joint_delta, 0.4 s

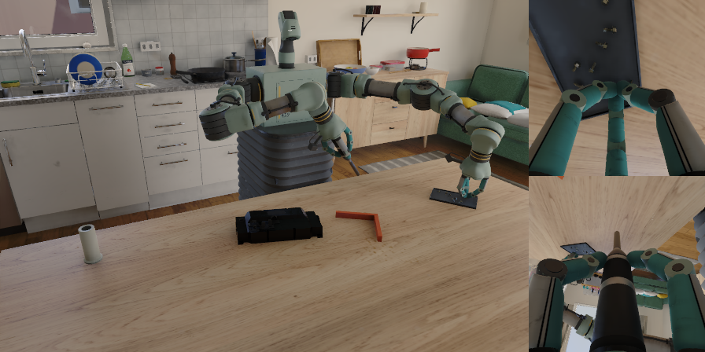R joints 88 34 -75 113 -103 82 72, 445 0 198, 0 57 -82, -96 23 16, 23, tips 0 -20 146, 18 10 145, -16 8 145. L joints 94 32 -124 43 -100 99 121, 596 423 24, -17 12 -98, -80 56 21, 0, tips 0 6 147, 4 -4 146, -4 -4 146. Torso joints 264. Base. Camera 1375 -708 625, -83 38 -41, 42 91 -1

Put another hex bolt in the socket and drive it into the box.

R501501500501500501500485t501523487i472479477m516489490 L570556517654503509520513t500483490i481512486m519512486 B500500500
